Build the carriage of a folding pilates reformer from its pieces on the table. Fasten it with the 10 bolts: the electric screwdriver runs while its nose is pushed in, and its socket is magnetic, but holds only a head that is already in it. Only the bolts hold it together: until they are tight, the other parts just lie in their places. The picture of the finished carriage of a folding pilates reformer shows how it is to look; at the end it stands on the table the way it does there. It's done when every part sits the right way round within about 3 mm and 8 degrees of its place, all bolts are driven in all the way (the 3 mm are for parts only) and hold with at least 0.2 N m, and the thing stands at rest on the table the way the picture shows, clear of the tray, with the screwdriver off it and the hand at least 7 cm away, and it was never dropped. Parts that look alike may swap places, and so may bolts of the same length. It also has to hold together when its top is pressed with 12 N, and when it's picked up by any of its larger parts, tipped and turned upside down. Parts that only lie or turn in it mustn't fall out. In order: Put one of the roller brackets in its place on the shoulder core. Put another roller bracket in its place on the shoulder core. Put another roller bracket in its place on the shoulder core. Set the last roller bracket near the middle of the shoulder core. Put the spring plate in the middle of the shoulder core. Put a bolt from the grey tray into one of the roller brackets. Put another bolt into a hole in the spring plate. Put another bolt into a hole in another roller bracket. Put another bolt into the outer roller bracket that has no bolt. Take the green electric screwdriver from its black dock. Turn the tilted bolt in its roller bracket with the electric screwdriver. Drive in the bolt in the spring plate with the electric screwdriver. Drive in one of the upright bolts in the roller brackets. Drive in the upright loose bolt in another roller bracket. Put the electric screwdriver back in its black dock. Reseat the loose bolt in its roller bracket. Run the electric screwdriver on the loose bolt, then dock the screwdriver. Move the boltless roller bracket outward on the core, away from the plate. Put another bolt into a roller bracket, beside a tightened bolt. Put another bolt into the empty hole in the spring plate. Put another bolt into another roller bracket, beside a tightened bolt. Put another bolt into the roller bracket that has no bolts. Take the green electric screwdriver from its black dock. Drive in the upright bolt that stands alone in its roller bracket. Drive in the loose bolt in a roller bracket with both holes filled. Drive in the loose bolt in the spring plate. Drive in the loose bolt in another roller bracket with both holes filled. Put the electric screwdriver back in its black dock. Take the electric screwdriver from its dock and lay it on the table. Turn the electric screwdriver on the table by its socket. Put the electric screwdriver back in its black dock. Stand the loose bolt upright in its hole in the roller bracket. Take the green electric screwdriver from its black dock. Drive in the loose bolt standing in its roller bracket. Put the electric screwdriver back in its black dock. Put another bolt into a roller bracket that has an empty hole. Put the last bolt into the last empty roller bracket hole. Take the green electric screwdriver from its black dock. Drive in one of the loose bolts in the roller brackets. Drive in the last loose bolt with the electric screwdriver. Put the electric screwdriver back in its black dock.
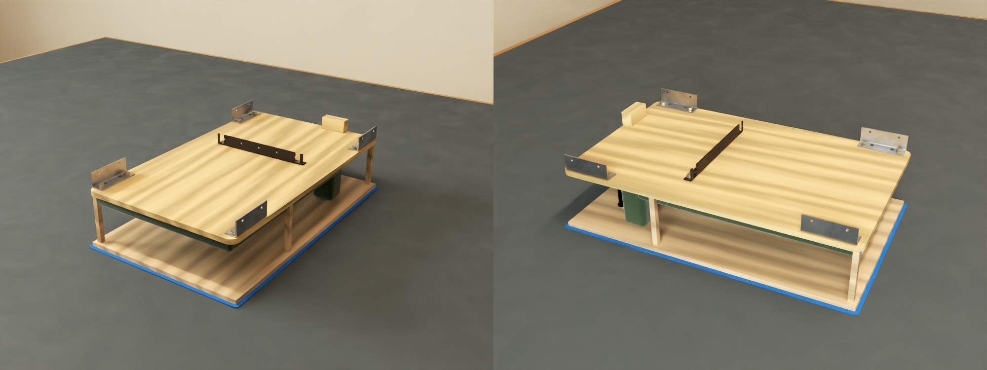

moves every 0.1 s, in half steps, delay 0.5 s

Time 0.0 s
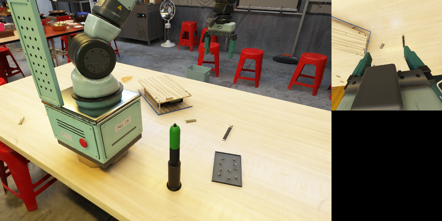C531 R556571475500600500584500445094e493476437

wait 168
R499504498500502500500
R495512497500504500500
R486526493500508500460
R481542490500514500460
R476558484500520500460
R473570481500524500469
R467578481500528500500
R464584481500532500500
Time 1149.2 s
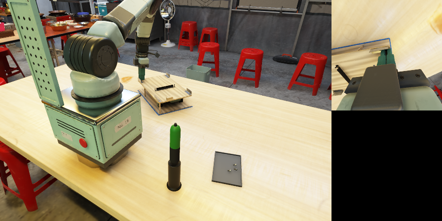C531 R465626544492600497458500591006e483515484

R497504500
R494504500
hold
R496504501
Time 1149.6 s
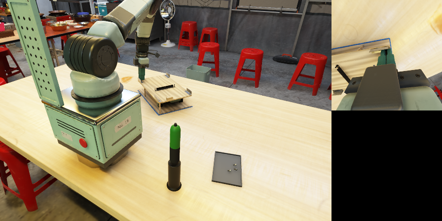C531 R465626544492600496458500591006e483516484

R497504503
R498504504
R498504501
hold
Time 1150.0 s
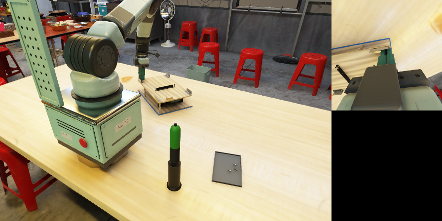C531 R465626544493600497458500591006e482515484

R497504500
hold
hold
hold
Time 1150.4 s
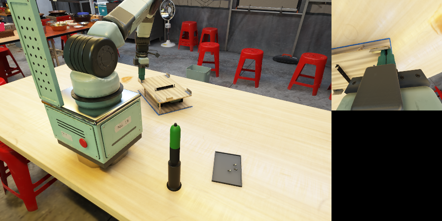C531 R465626544492600496458500591006e483516484

hold
hold
hold
hold
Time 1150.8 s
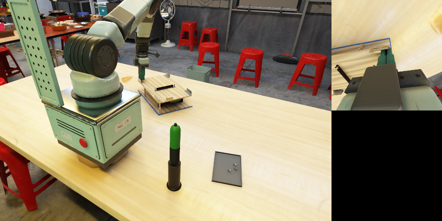C531 R465626544492600496458500591006e483516484

hold
hold
hold
hold
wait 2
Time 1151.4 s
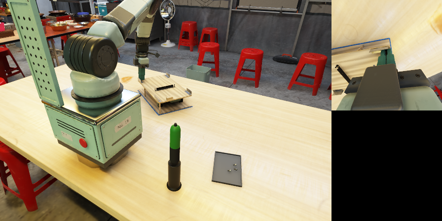C531 R465626544492600496458500591006e483516484

hold
hold
hold
hold
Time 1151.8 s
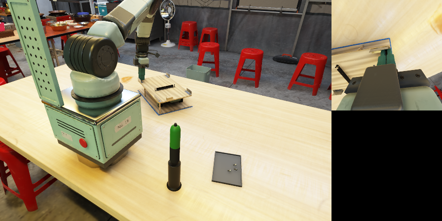C531 R465626544492600496458500591006e483516484

hold
hold
R500504500
R500502500500500500514
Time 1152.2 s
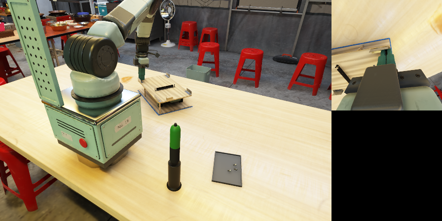C531 R465626544492600496458500591006e483516484

R502502499500500500506
hold
hold
hold
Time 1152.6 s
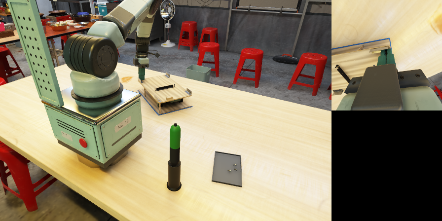C531 R465626544492600496458500591006e483516484

hold
R500500500500500500504
R500498500
R500494500500500500518
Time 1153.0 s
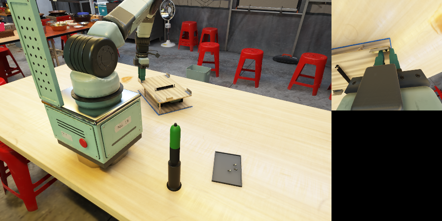C531 R465626544492600496458500591012e483516484

R501486502
R503478503
R504476502
R503480500
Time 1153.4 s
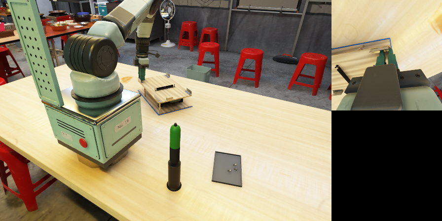C531 R465626544492600496458500591016e483516484

R501488502
R500496500
hold
hold
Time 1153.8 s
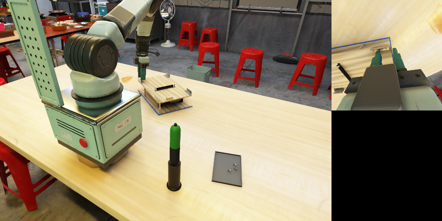C531 R465623544492600496458500591034e483514483

hold
hold
hold
hold
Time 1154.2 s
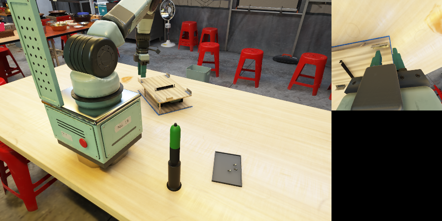C531 R466621544492600496458500591034e483513483

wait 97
R500498500
R500492500
R503488497500502500488
R510484494500506500500
R519482489498512501500
R530480482498520501500
R537480476497528500500
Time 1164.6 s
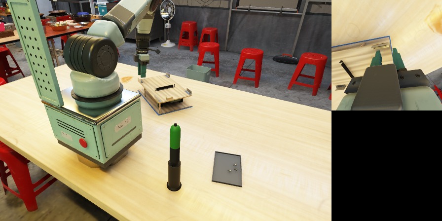C531 R466621544492600496458500591034e483512483

R546484468497534500500
R551492461497536500500
R557494458497538500500
R555492460496538501500
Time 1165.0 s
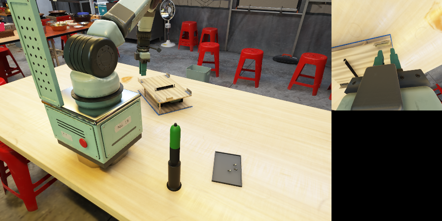C531 R468617543491600496463500593022e485509480

R552492460497538503500
R553494457498540501500
R550494457497538500500
R551496455496538501500
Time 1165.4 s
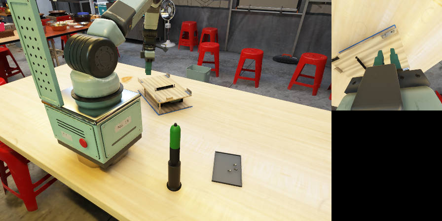C531 R478614536491600497487502599022e489503474

R550496454496538501500
R549496452497538500500
R548498455497536500500
R549502452497536500500
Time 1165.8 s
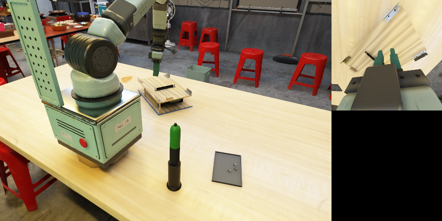C531 R489613527489599498515503599022e493499467

R549502449497538500500
R544498451497538500500
R543498449496538501500
R542500448496538501500
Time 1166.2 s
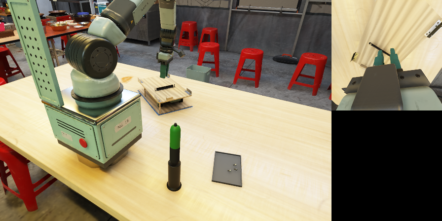C531 R500612517489599499542506591022e497495461

R542502445497538500500
R542502445497538500500
R541504446497538500500
R538506446497538500500
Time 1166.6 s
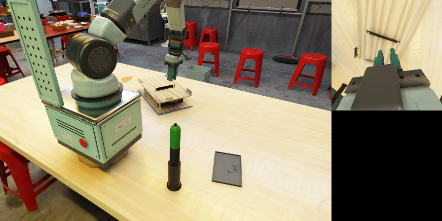C531 R510612507488599500565507576022e500492455

R538508443497538500500
R537508442497538500500
R536504444497538500500
R535502443498538501500
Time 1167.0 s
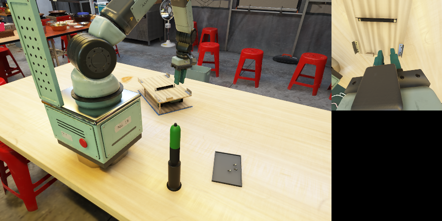C531 R518613496488599501583509555022e502490449

R534502441498538501500
R534504441497538500500
R531506441496538501500e505498485
R530508440496538501500
